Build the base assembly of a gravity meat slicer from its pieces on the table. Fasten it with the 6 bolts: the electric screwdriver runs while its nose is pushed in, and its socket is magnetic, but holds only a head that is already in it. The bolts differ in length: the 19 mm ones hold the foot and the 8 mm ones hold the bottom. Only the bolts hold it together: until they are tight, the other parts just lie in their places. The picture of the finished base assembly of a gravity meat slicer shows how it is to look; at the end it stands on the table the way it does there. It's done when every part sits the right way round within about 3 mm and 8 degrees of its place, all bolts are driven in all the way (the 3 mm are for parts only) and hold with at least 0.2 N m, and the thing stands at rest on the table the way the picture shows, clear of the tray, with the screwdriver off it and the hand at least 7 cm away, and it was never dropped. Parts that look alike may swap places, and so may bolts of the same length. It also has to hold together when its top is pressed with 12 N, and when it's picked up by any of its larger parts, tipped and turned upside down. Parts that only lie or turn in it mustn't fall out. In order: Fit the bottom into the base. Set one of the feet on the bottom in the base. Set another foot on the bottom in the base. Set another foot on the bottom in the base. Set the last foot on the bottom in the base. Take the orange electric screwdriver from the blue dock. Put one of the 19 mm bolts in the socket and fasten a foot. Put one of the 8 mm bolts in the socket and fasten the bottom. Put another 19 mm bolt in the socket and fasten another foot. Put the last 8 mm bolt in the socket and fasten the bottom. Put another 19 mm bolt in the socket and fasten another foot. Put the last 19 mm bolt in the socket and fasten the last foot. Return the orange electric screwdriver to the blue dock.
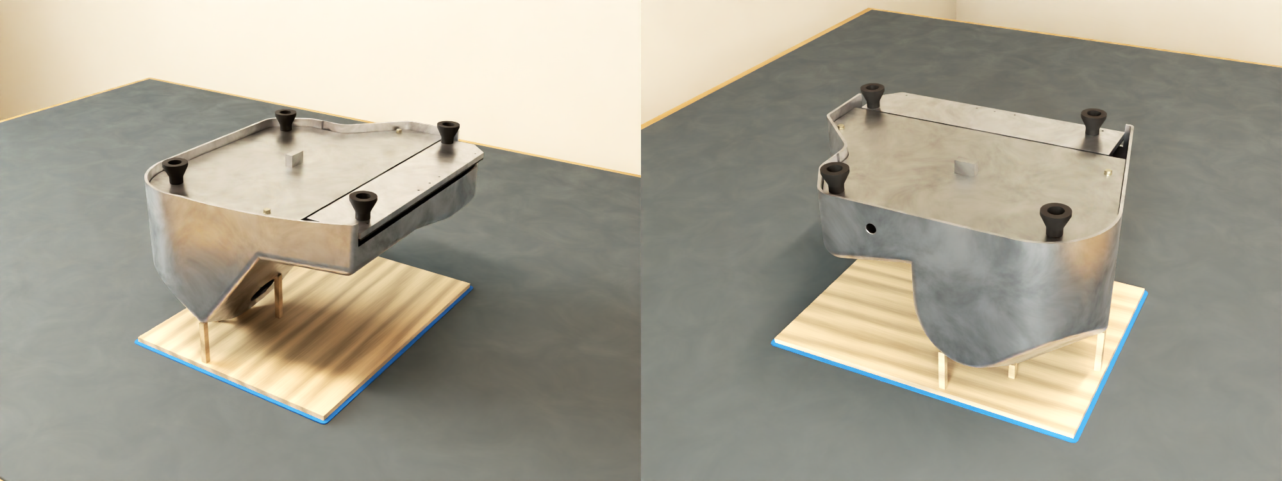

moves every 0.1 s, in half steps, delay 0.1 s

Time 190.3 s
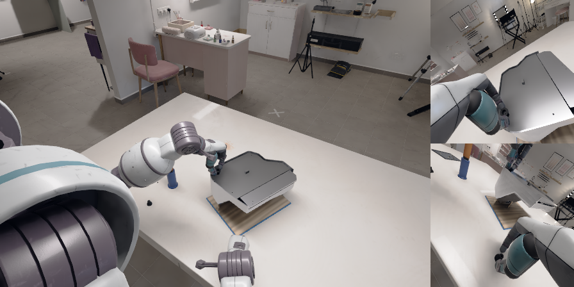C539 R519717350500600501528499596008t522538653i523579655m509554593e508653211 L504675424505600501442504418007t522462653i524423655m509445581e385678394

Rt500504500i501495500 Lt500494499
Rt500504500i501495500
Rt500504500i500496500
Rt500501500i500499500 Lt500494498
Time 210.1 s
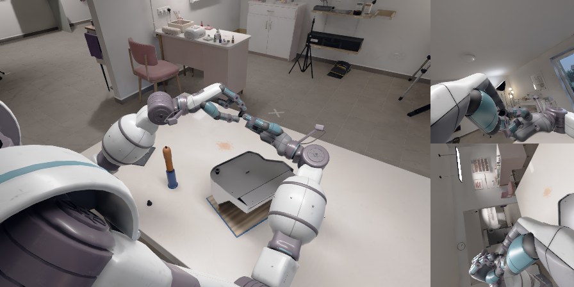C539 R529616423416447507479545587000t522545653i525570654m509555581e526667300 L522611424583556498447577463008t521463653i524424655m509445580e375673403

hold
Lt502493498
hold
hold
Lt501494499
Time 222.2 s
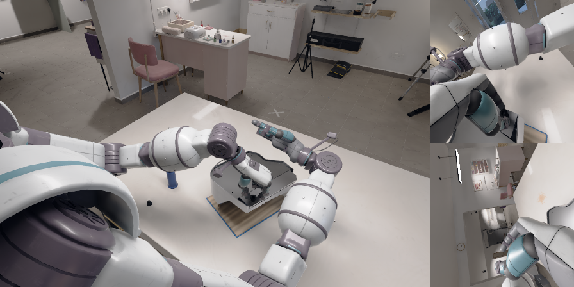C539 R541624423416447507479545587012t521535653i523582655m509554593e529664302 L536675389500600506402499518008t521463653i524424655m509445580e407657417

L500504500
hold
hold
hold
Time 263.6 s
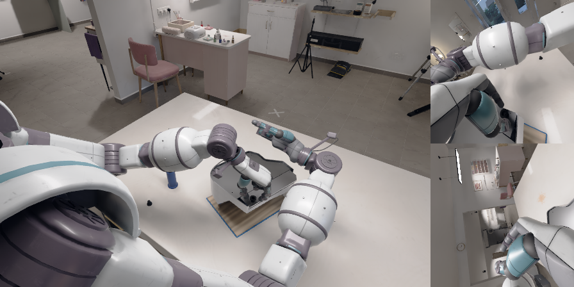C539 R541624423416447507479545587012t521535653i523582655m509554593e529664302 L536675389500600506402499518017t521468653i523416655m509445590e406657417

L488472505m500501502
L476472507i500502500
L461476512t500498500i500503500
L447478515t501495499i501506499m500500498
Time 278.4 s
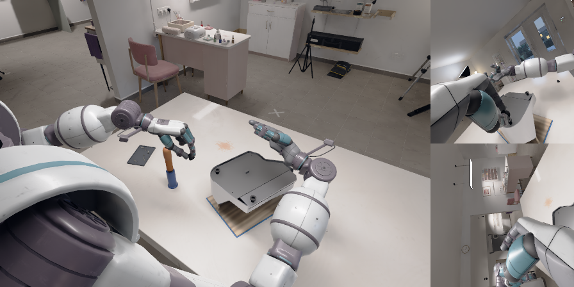C539 R537622419416446510488535593020t521530653i523586655m509554593e523669298 L481648418549586490413550501000t522457653i524429655m509445581e320643423

R477488483518514501500 L560418496495496476500t500494499
R475486484516512501500 L560422496494496474500
R475486486514510499500 L560422498496496474500
R477486489510510499500 L560420500496494474500t501494498
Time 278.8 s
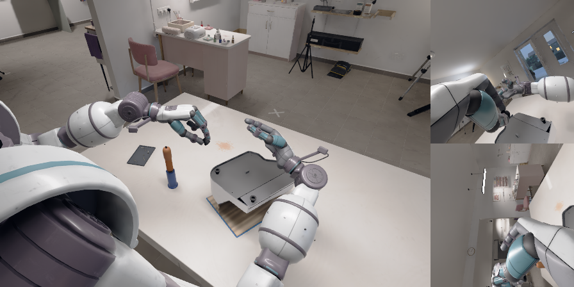C539 R532619416417445511498523597020t521530653i523586655m509554593e514675294 L494630417564576488423564496000t521457653i524429655m509445581e334650423

R478486495508506502500 L558422498494494474500e575540485
R480490497 L552432497495496476500
R484490501502502500500 L544444497497496480500
R486490501502502500500 L536452498497496484500
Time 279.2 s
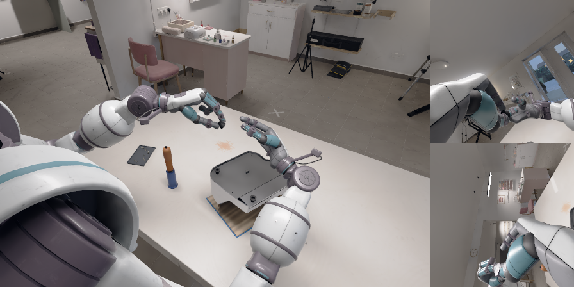C539 R528617415418445512502518598020t521530653i523586655m509554593e508678293 L507613417576563487435576491000t521457653i524429655m509445581e349657422

R488492501 L528464498497498486500
R490494501 L520476499499498490500
L512486501500498494500
hold
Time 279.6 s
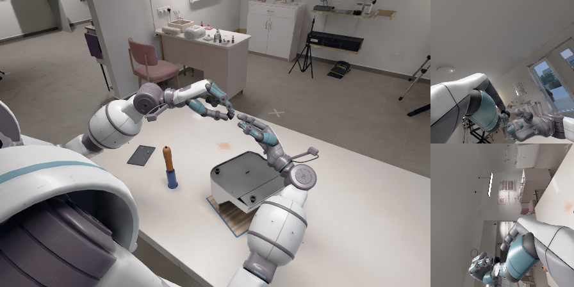C539 R525615415418445512502518598020t521530653i523586655m509554593e507678293 L513606417582557488442581490000t521457653i524429655m509445581e359660420

hold
R498500500
hold
hold
hold
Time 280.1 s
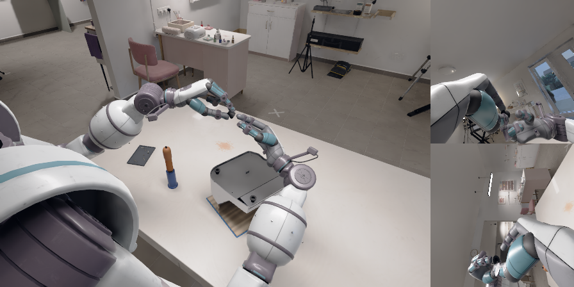C539 R525615415418445512502518598020t521530653i523586655m509554593e507679293 L513606417582556488443581489000t521457653i524429655m509445581e359661420

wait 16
Lt502494499
hold
hold
Lt501494498
hold
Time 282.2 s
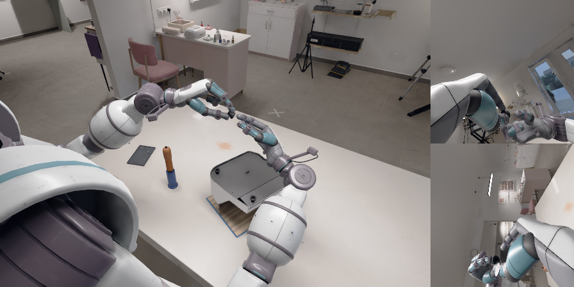C539 R525615415418445512502518598020t521530653i523586655m509554593e507679293 L513606417582556488443581489000t522457653i524429655m509445581e359661420

hold
hold
hold
hold
hold
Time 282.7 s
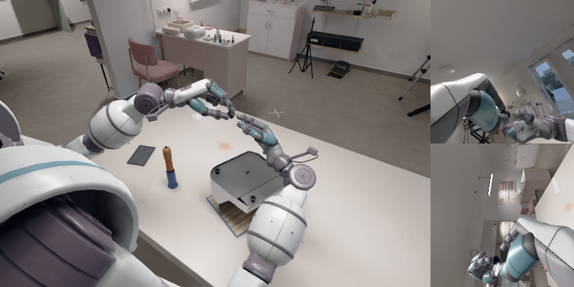C539 R525615415418445512502518598020t521530653i523586655m509554593e507679293 L513606417582556488443581489000t522457653i524429655m509445581e359661420

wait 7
R498498500
R494496500500500502500
R486492501500500506500
R480488503500502506500
R480488503500502506500
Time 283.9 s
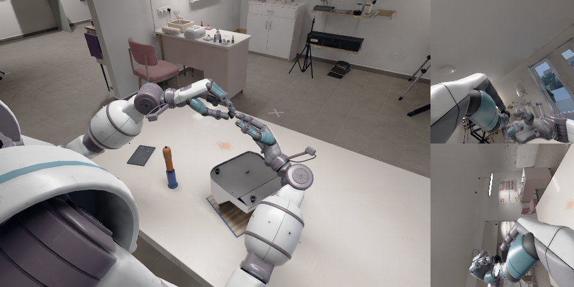C539 R524614415419443512502518598020t521530653i523586655m509554593e506679293 L513606417582556488443581489000t522457653i524429655m509445581e359661420

R482488501
R486490501
R490492503
hold
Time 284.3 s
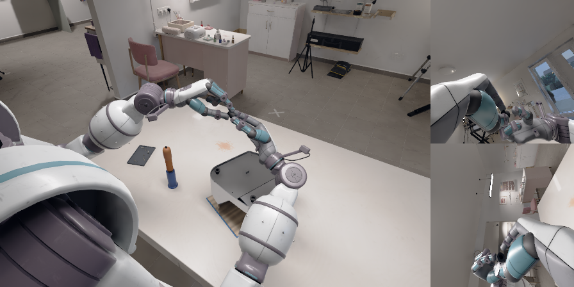C539 R520611416420441512502517598020t521530653i523586655m509554593e503680293 L513606417582556488443581489000t522457653i524429655m509445581e359661420

R498498500 Lt500494499
Rt500502500i500499500
Rt500505500i500496500
hold
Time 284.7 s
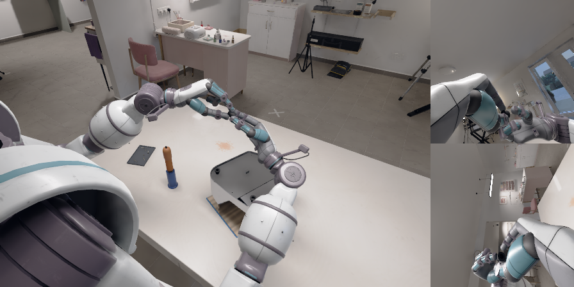C539 R519611416420441512502517598020t521530653i523586655m509554593e503680293 L513606417582556488443581489000t521458653i524429655m509445581e359661420

Rt500504500i500496500 Lt501494498
Rt500503500i500496500
Rt500503500i501496500
Rt500503500i501496500
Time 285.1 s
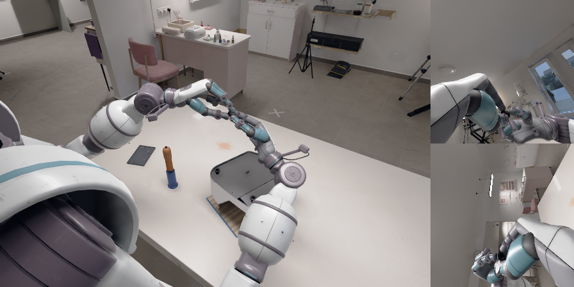C539 R519611416420441512502517598011t521536653i523581655m509554593e503680293 L513606417582556488443581489000t521457653i524429655m509445581e359661420

Rt500504500i501496500
Rt500499500i500496500
Rt500502499i500498499
Rt500505498i500496498m500500497
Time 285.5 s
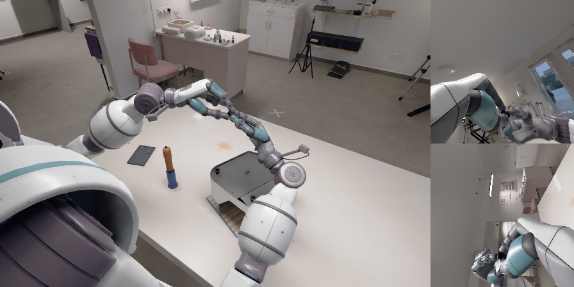C539 R519611416420441512502517598009t521537653i524578655m509554593e503680293 L513606417582556488443581489000t521457653i524429655m509445581e359661420

Rt501507499m500499496
hold
Ri501496499m500500496
Rm500500496
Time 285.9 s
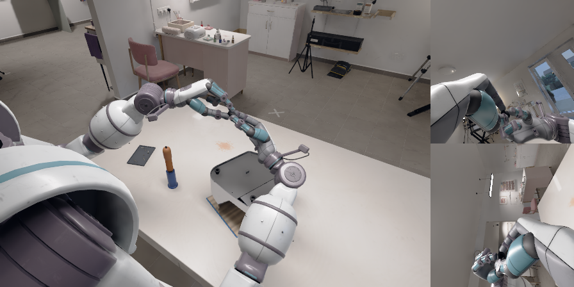C539 R519611416420441512502517598007t522538653i524578654m509553589e503680293 L513606417582556488443581489000t521457653i524429655m509445581e359661420

Rm500500496
Rm500500496
Rm500500496
Rm500501497
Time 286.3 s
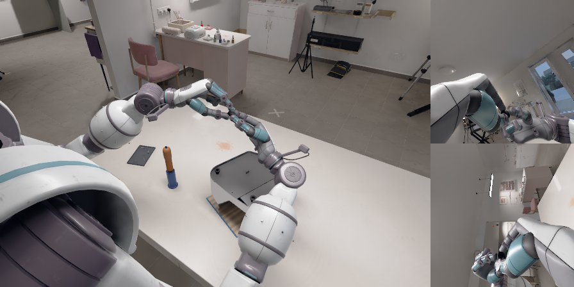C539 R519611416420441512502517598007t522538653i524578654m509554584e503680293 L513606417582556488443581489000t521457653i524429655m509445581e359661420

Rm500501498 Li501506499
hold
Lt502494499
hold
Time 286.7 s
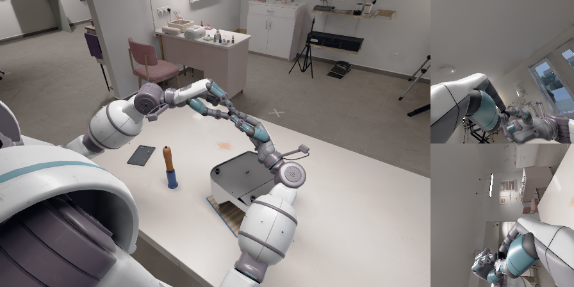C539 R519611416420441512502517598008t522538653i524578654m509555581e503680293 L513606417582556488443581489000t521457653i524429656m509445581e359661420

hold
hold
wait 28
Rt501505498
hold
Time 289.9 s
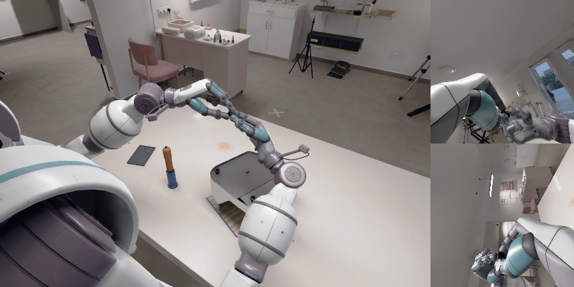C539 R519611416420441512502517598008t522538653i524578654m509555581e503680293 L513606417582556488443581489000t522457653i524429656m509445581e359661420

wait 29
Li501507498
hold
Lt501497499i500503499
Lt500499500i500499500
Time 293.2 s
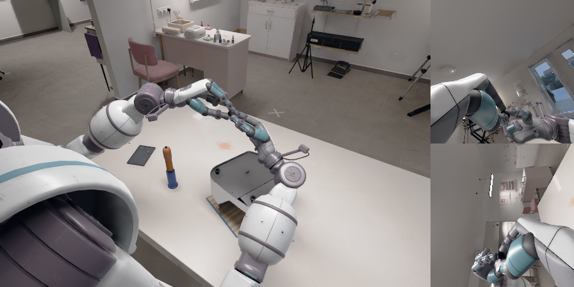C539 R519611416420441512502517598008t522538653i524578654m509555581e503680293 L513606417582556488443581489000t522457653i524429656m509445581e359661420

Lt500501500
Li500499500
Lt500501500
Lt500501500i500499500
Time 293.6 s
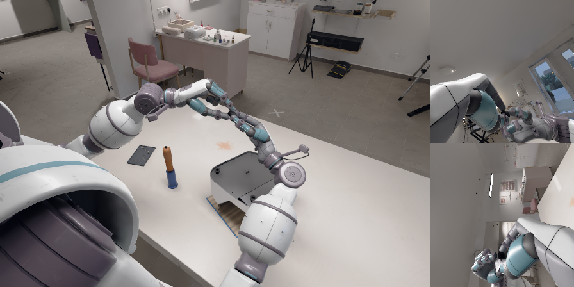C539 R519611416420441512502517598008t522538652i524578654m509555581e503680293 L513606417582556488443581489002t521459653i524427656m509445581e359661420

Lt500505500i499495500m500500501
Lt500508500i499491499m500500503
Lm500503505
Lt500503500m500501508
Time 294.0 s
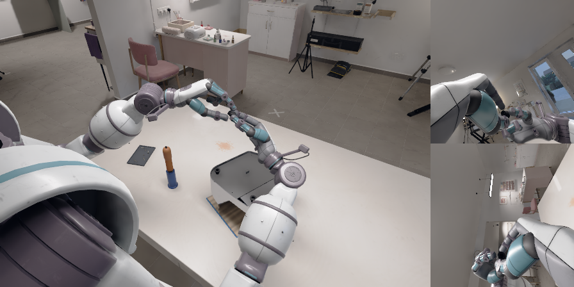C539 R519611416420441512502517598008t522538652i524578654m509555581e503680293 L513606417582556488443581489008t521463653i524423655m509445582e359661420

Li500499500m500499506
Lt500499500m500499505
L494496500
L486490501m499500503
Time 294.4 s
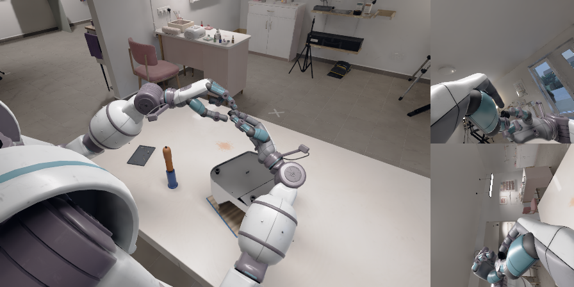C539 R519611416420441512502517598008t522538652i524578654m509555581e503680293 L513606417582556488443581489013t521466653i523418655m509446590e359661420

L474482504
L464474506
R502502500502498498500 L464474506e475488510
R506506502502498494500 L476486505
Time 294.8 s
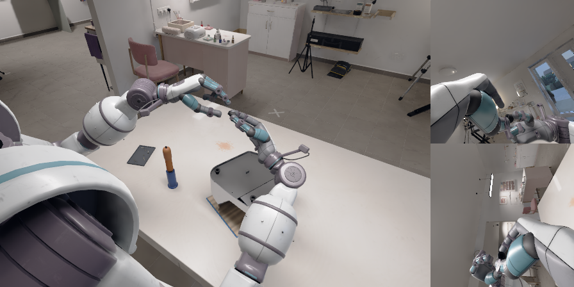C539 R519611416420441512502517598008t522538652i524578654m509555581e503680293 L507601418582556488443581489013t521465653i523418655m508446592e355659421

R516512503503498488500t500505499 L482498507498498502500
R524514505507496480500 L477504513498494504500
R532522506508494471500 L465516522497492508500
R537526508510492465500 L454526529495488510500
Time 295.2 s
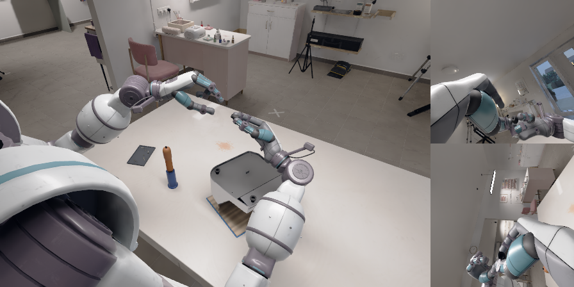C539 R523614416414450508501513599008t522538653i524578654m509555581e507678295 L501601420581558490441580487013t521465653i523418655m508446592e351658421

R543532507513490457500 L444534536495484512500
R549534507515490451500 L439544544493482514500
R551536509515490449500t501505499 L437552548491480517500
R551536511515488449500 L435558552491478519500e438502466
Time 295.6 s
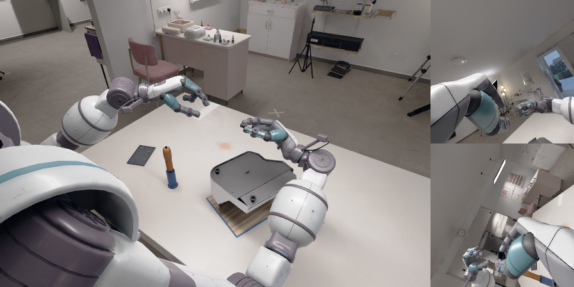C539 R532622417402480498497504600007t521538653i524578654m509555581e521669302 L489610429576565496436573475013t521465653i523418655m508446592e338658417

R549534509515488447500 L435560554491476519500
R547532509515490447500 L437560554491476519500
R543534507515490447500 L439560554491478521500
R541530508517488447500 L439562556491478521500
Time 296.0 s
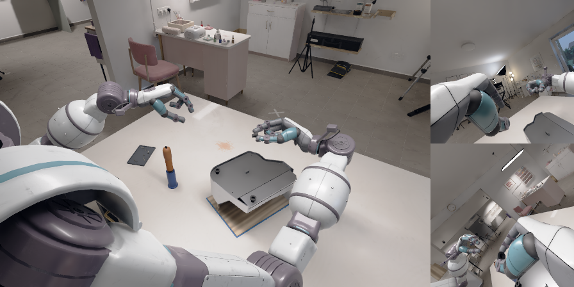C539 R542632419402518490489495599007t522538653i524578654m509555581e535657310 L474623441567574503433562459013t521465653i523418655m508446592e325658410

R541528508517488447500 L439562556491476519500
R541530508515490447500 L437562556491476519500
R538532506515490447500 L437562556491478521500
R538532506515490447500 L437560556491478521500
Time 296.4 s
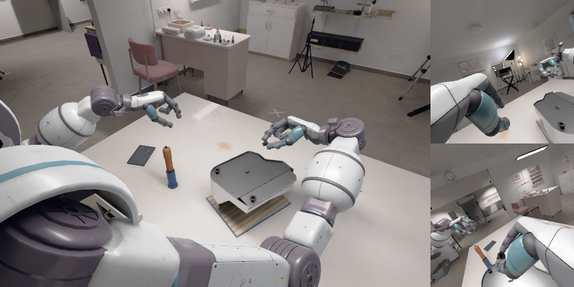C539 R552640420417555486477490597007t522538653i524578654m509555581e544646314 L460637453555583507434549444013t521465653i523418655m508446592e315656405

R539534508515490447500 L437560558491476519500
R539536508517488449500 L437562558491476519500
R540540506517488449500 L437562558491478521500
R540542504517490449500 L439562556491478521500
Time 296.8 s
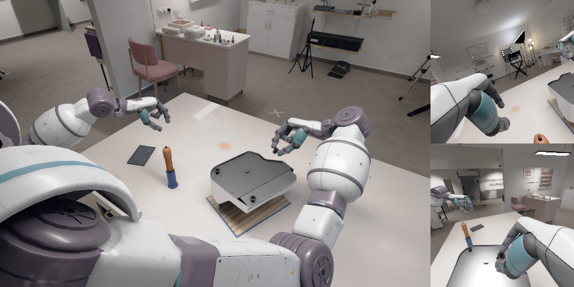C539 R562649422445583488464490593007t522538653i524578654m509555581e549640314 L446650465542590509438536430013t521465653i523418655m508446592e308653401

R538542504515490449500 L437562554491476519500
R538542504515490451500 L437562552491476519500
R532542504513492457500 L435562554491478521500
R526546502512494463500 L435562554491478521500
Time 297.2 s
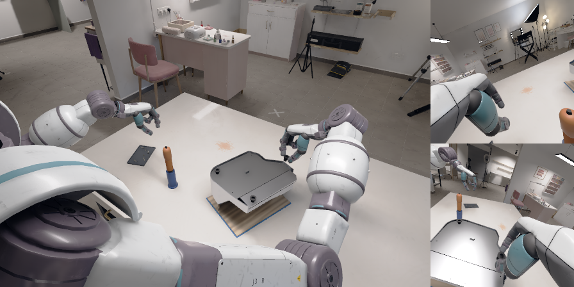C539 R572659423479598496454494589007t522539653i524578654m509555581e551639309 L432664477528596508447522418013t521465653i523418655m508446592e305652400

R520546503510494471500 L435562554491476521500
R516542503507494480500 L435562552491476521500
R512534501505498486500 L437558550493478518500
R506528500 L441554546493480518500
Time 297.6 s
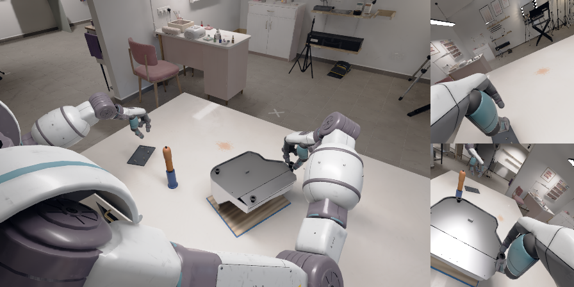C539 R577669424499600501450498586007t522539653i524578654m509555581e551642305 L417678488513599504460509409013t521465653i523418655m508446592e304651400

R502522500 L450546537495482516500
R502516500500500498500 L460538531495486512500
R500512500 L471530522497490510500
L481520515498492508500
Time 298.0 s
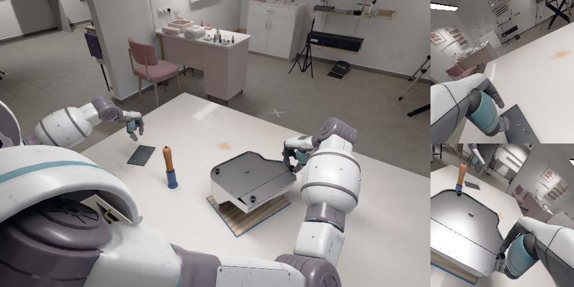C539 R578673424501600502450499587007t522539653i524578654m509555581e550643303 L406687496503600500471501404013t521465653i523418655m508446592e305651401

L491512509
L494504504
hold
hold
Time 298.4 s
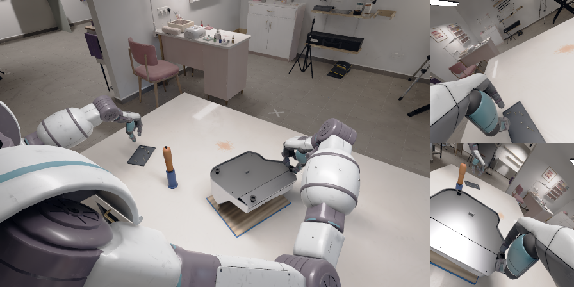C539 R577673424501600502450499587007t522539653i524578654m509555581e550643303 L403689498500600500473500404013t521465653i523418655m508446592e306651402

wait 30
R500502500
R498504500
R496508500
R496510502
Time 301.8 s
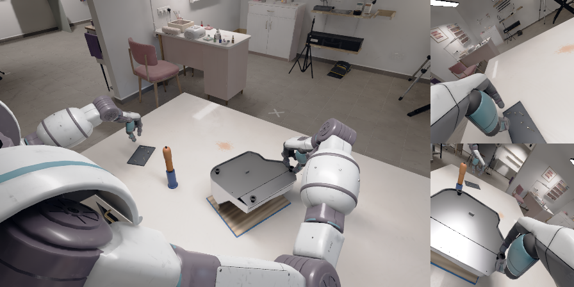C539 R577674424501600502450499587007t522539653i524578654m509555581e550644303 L403689498500600500473500404013t521465653i523418655m508446592e306651402

R496508502
R498504502
R500502500
hold
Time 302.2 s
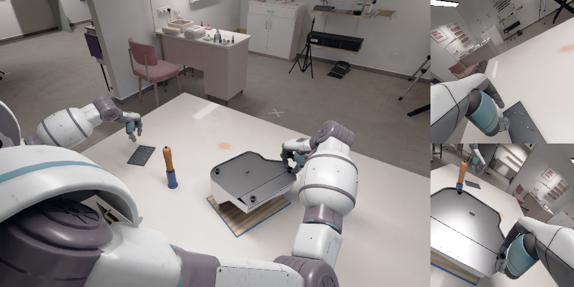C539 R577675424501600502450499587007t522539653i524578654m509555581e549644303 L403689498500600500473500404013t521465653i523418655m508446592e306651402

hold
hold
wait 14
Rt500503500i500497500
Rt500501500i500499500
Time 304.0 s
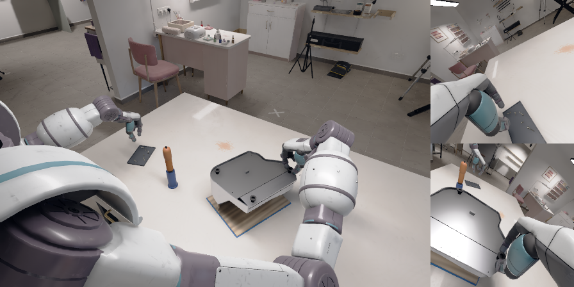C539 R577675424501600502450499587007t522539653i524578654m509555581e549644303 L403689498500600500473500404013t521465653i523418655m508446592e306651402

Rt500499500i500500499
Ri500501500
Rt500499500i500501500
Rt500499500i500501500
